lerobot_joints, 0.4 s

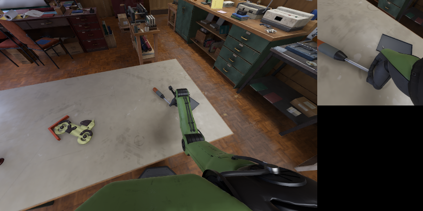R joints 27 1 74 -82 61, 603 -147 771, -1 51 -86, 56 -71 -43, 0, tips 18 41 105, 19 54 107, 7 45 65, -11 43 57. Torso joints 701. Base. Head -5 54. Camera 122 -7 1446, 59 -5 -81, -9 -100 0
{"j1.pos": 26.8, "j2.pos": 1.1, "j3.pos": 74.1, "j4.pos": -81.7, "j5.pos": 60.8, "grip.pos": 0, "thumb_x.pos": 17.8, "thumb_y.pos": 40.7, "thumb_z.pos": 105.4, "index_x.pos": 18.9, "index_y.pos": 53.7, "index_z.pos": 107.4, "middle_x.pos": 6.7, "middle_y.pos": 44.8, "middle_z.pos": 64.5, "ring_x.pos": -10.7, "ring_y.pos": 42.7, "ring_z.pos": 56.6, "t1.pos": 700.6, "forward.pos": 0.0, "left.pos": 0.0, "turn_left.pos": 0.0, "pan.pos": -4.9, "tilt.pos": 53.9}

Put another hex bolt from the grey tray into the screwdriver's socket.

{"j1.pos": 26.9, "j2.pos": 1.1, "j3.pos": 75.7, "j4.pos": -83.4, "j5.pos": 60.8, "grip.pos": 0, "thumb_x.pos": 17.6, "thumb_y.pos": 37.6, "thumb_z.pos": 105.6, "index_x.pos": 18.9, "index_y.pos": 56.7, "index_z.pos": 107.5, "middle_x.pos": 6.7, "middle_y.pos": 44.8, "middle_z.pos": 64.6, "ring_x.pos": -10.7, "ring_y.pos": 42.7, "ring_z.pos": 56.6, "t1.pos": 700.6, "forward.pos": 0.0, "left.pos": 0.0, "turn_left.pos": 0.0, "pan.pos": -5.0, "tilt.pos": 53.9}
